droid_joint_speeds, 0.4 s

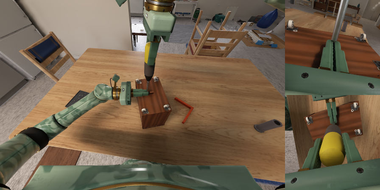R joints 122 19 -86 94 -104 115 -58, 439 -23 384, -1 10 -100, 99 14 0, 37. L joints 38 34 -51 104 -69 44 -89, 439 -16 194, 5 -100 -3, -100 -5 0, 2. Torso joints 297. Base. Head 0 54. Camera 155 0 563, 59 0 -81, 0 -100 0

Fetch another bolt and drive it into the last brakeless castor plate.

[0.03, -0.01, 0.00, -0.03, 0.01, 0.02, -0.03, 1.00, 0.00, 0.00, 0.00, 0.00, 0.00, 0.00, 0.00, 0.96, 0.000, 0.000, 0.000, 0.000, 0.00, 0.00]
